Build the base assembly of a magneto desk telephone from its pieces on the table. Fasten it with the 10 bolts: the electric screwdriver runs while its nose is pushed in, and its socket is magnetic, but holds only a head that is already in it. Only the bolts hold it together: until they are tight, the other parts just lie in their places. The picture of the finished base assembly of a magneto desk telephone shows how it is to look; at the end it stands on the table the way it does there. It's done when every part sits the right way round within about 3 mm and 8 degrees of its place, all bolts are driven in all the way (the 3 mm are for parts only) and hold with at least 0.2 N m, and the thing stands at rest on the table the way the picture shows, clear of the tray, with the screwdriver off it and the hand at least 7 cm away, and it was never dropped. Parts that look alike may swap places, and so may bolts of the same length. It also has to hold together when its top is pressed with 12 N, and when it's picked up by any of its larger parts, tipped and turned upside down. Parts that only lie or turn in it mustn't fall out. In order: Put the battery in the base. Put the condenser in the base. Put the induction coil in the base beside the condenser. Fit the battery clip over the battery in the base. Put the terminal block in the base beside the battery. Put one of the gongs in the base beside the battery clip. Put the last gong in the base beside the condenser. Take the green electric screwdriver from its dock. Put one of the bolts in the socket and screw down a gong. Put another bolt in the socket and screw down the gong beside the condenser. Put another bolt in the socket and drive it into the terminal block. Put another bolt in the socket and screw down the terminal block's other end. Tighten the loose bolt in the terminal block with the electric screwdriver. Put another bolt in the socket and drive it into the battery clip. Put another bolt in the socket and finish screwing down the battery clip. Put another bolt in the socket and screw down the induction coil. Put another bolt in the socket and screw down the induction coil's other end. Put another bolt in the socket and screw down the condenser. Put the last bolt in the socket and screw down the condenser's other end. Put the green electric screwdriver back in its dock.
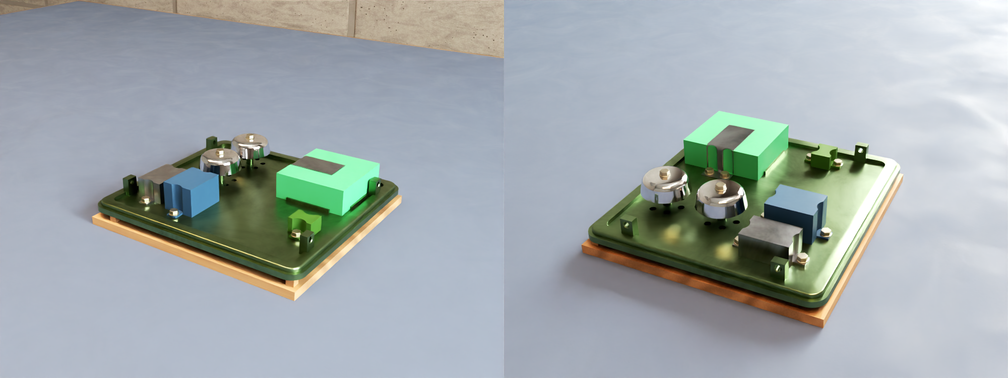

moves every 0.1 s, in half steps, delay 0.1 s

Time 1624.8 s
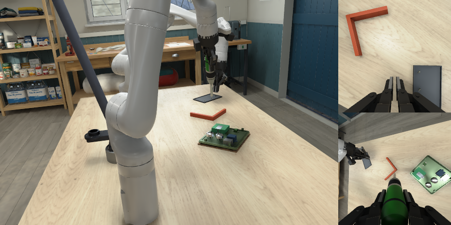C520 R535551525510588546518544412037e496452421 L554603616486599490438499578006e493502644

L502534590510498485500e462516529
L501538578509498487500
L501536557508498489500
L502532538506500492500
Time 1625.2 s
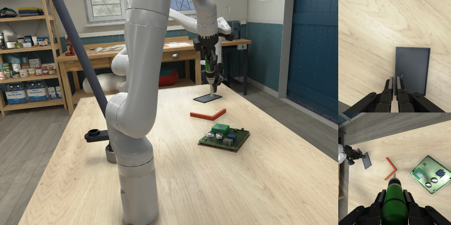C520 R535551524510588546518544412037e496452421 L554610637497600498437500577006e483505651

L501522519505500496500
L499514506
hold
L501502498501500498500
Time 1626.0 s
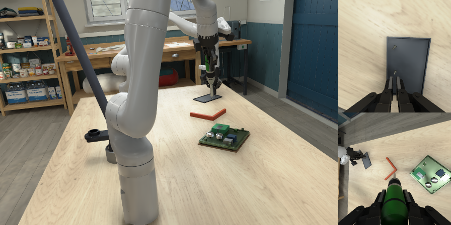C520 R535551525510588546518544412037e496452421 L554615640500600501437500577006e482506652

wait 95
L500502500
L500506500500498500500
L500512500500496500500
L500518500500496500500
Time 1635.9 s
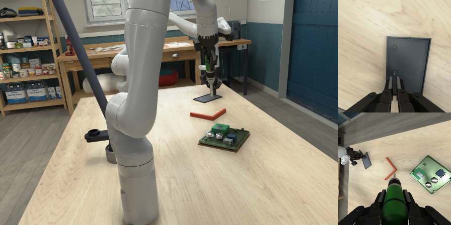C520 R535551525510588546518544412037e496452421 L554616641500600501436500576006e482507652

L500520500500496500500
L500518500
L498510499
L496506498
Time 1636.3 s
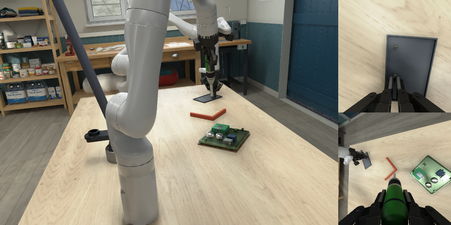C520 R535551525510588546518544412037e496452421 L554619641500600501434500575006e483508652

hold
L498504499
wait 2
L498504499499500502495
hold
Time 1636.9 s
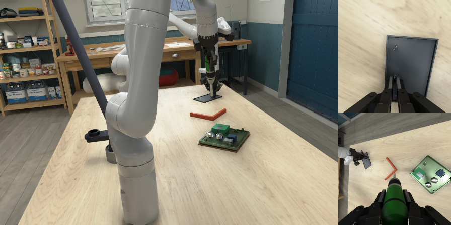C520 R535551525510588546518544412037e496452421 L554619640501600501434500575006e483508652

L499504497500500500500
hold
L499498497
hold
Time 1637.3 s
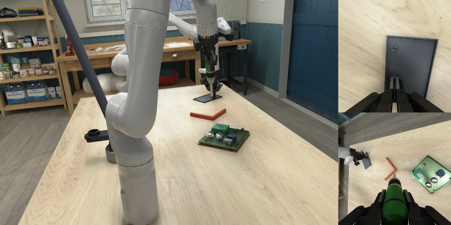C520 R535551525510588546518544412037e496452421 L554619640500600501434500575002e483508652

L500504500
hold
hold
hold
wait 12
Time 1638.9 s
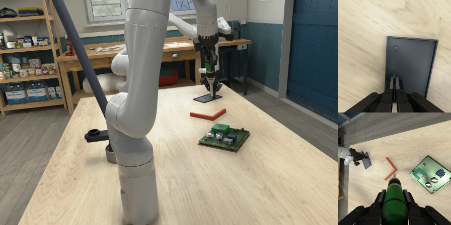C520 R535551525510588546518544412037e496452421 L554619640500600500434500575002e483508652

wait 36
L500502500
L500500500
L501492498
R500496500502500501500 L499478493497498501500
L499462481493494501500e491490500
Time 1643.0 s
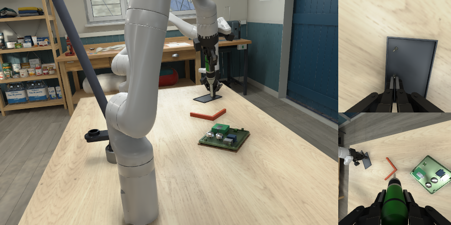C520 R535551525510588546518544412037e496452421 L554618640500600500434500575002e483508652

R500498500 L494454465487490502500
L491452445484486505500
L489452424480482507500
L488460405475480509500
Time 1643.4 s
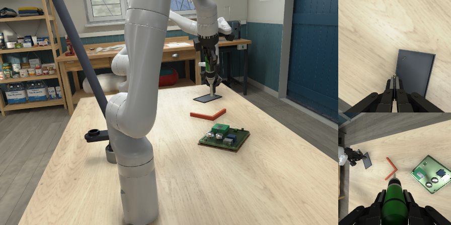C520 R535551525510588546518544412037e496452421 L553609631499600491428505569002e481504651

L486468395475480509500
L485476392475480509500e505500498
L484480391475480512500
L481482392475480512500
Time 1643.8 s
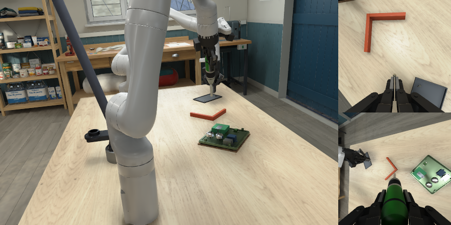C520 R535551525510588546518544412037e496452421 L549602606494596471416511554002e482501649

L482484390475480512500
L481486392475480512500
L480488394475482514500e511518506
L482486395474482515500
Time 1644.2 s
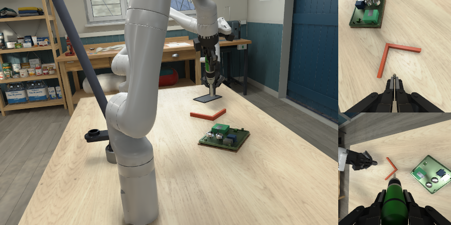C520 R535551525510588546518544412037e496452421 L545599586491590457410511541002e483501649

L484484391475482516500
L484482394478482515500
L483480400478484515500
L485478415479484514500
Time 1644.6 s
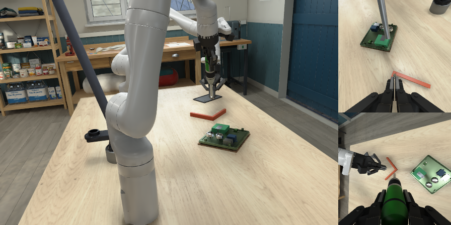C520 R535551525510588546518544412037e496452421 L541595561488579440404505526002e488504648

L489478428483488511500
L492482448489492508500
L496488469493496505500
L500492484
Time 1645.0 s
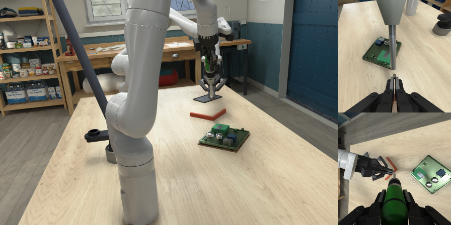C520 R535551525510588546518544412037e496452421 L539591550487573433402500520002e490505647

L500494496
hold
hold
hold
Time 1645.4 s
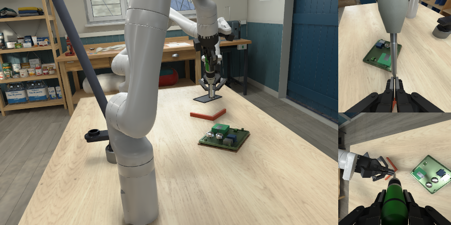C520 R535551525510588546518544412037e496452421 L539590549487572432402500520002e491505647

hold
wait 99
L501500498
L499500497497500501500
L499498497
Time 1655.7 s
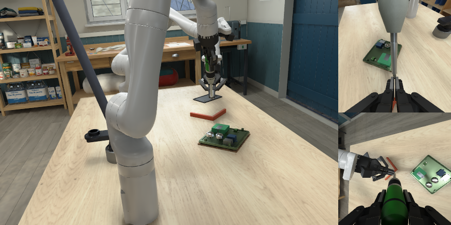C520 R535551525510588546518544412037e496452421 L539590548487572432402500520002e491506647

hold
L501496498
L499496497
L500496496
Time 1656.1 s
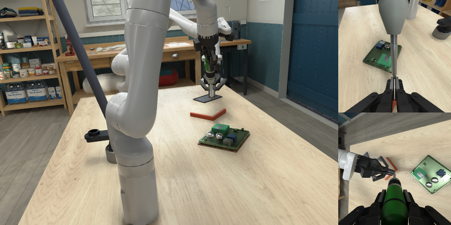C520 R535551525510588546518544412037e496452421 L539590548486571431402500520002e491506648

hold
L499498497
hold
hold
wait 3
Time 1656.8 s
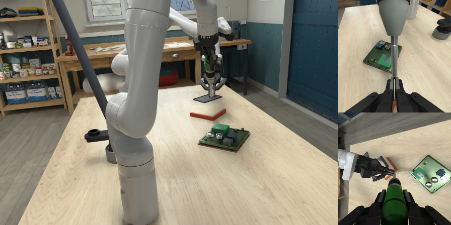C520 R535551524510588546518544412037e496452421 L539589548487571431402500520002e491505647

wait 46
L501496498
hold
L499494497
L498494495
L498492495
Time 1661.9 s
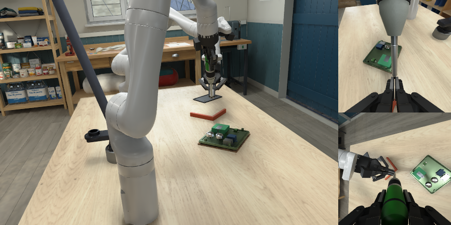C520 R535550524510588546518544412037e496452420 L539589548487572431402500519002e491505647

L500492496
L500492496
hold
hold
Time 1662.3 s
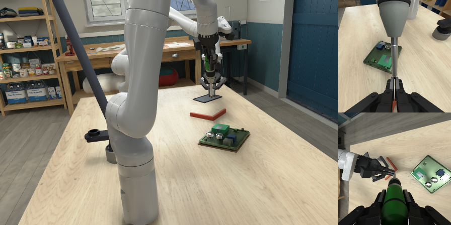C520 R535550524510588546518544412037e496452420 L539588547487572432402500519002e491504647

hold
L499500497
L498502499
L498502499
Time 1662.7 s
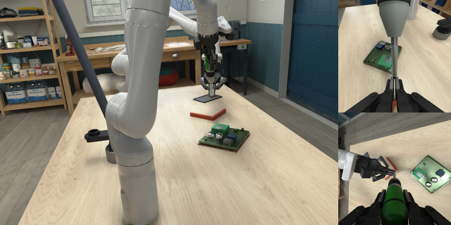C520 R535550524510588546518544412037e496452420 L539589547487572432402500519002e491504647

L500502500
hold
hold
hold
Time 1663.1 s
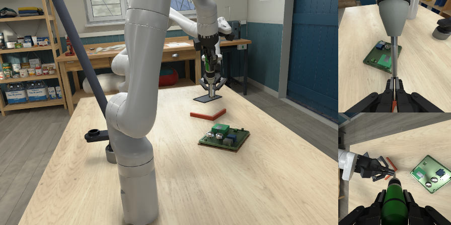C520 R535551524510588546518544412037e496452421 L539589548487571431402500520002e491505647

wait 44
L499496497
L499494497
L500492496
L500492496
L498492495
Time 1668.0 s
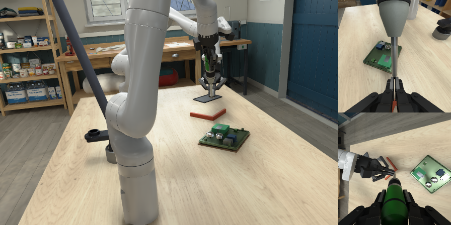C520 R535550524510588546518544412037e496452420 L539589547487572432402500519002e491505647

hold
hold
R501504503
R501502503
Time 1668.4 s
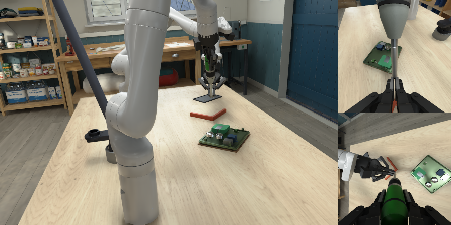C520 R535550524510588546518544412037e496452420 L539588547487572432402500519002e491504647

hold
L500500500
L500502500
L500502500
L500502500
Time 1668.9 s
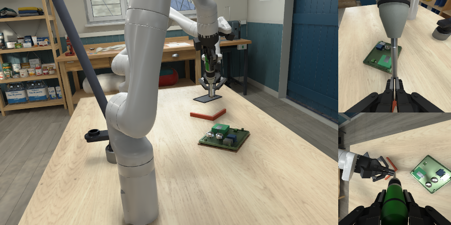C520 R535551524510588546518544412037e496452421 L539589547487571431402500520002e491505647

hold
hold
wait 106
L500502500500500500514
L500502500500500500508
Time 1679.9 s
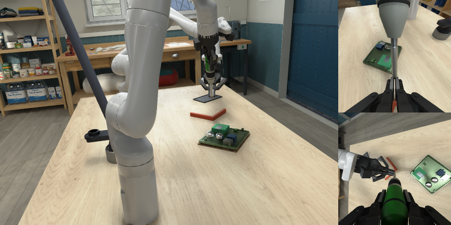C520 R535551525510588546518544412037e497452421 L539589547487571431402500520002e491505647

hold
L500500500
hold
hold
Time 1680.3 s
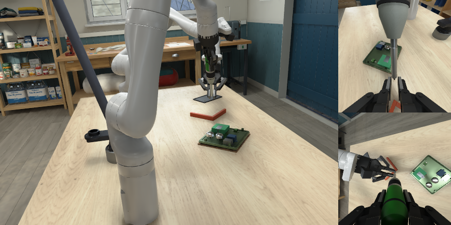C520 R535551525510588546518544412037e497452421 L539589547486571431402500520014e491505647

hold
L501498503
R501498498 L502498505
R505498491498500499500 L507494513
R509496482495500502500 L513492514
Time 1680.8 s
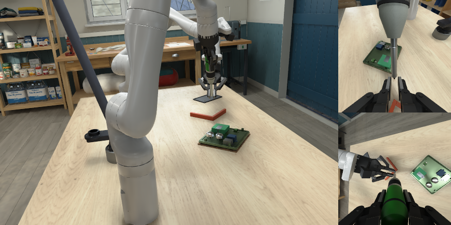C520 R535551524510588546518544412037e496452421 L539589548486571431402500520014e490505647

R518496467487500502500 L524492497497500501500
R527500451483500502500 L530494473496500503494
R536508433478500504500 L536504446497500501500
R542512425475500505500 L542514427496500500500e566524470
